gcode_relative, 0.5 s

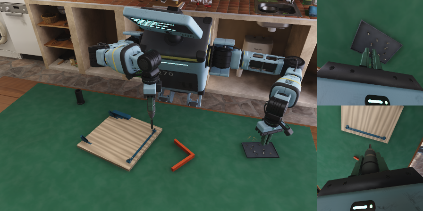R 516 -10 252, 0 -1 -100, -97 -26 1, 35. L 395 502 46, 0 0 -100, 52 -85 0, 8. Base. Camera 1317 261 889, -76 -23 -60, -27 96 -1

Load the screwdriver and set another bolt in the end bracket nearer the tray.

T1 G91 G1 X0.0 Y0.0 Z0.0 A0.0 B0.0 C0.0 S25.2
T2 G91 G1 X0.6 Y-4.2 Z-21.7 A0.4 B0.2 C-1.2 S9.0
